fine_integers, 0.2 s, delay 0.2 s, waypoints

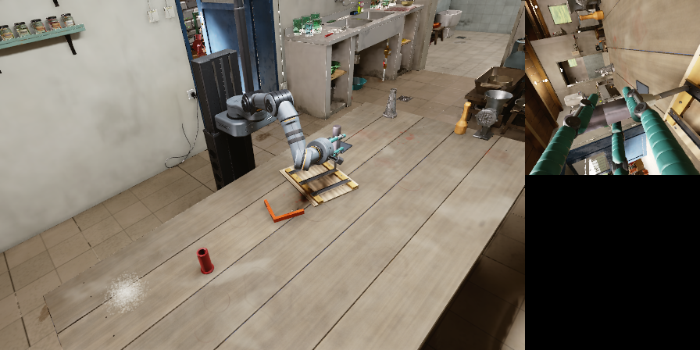R 587 119 937, -15 96 -24, 53 -13 -84, 52. Base. Camera 1296 -894 1657, -64 51 -58, 67 73 -10
58721,11911,93675,-17165,-6079,-2632,5189,0,0,0

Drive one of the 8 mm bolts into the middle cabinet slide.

58655,11854,93418,-17153,-6066,-2634,1246,-7,54,0
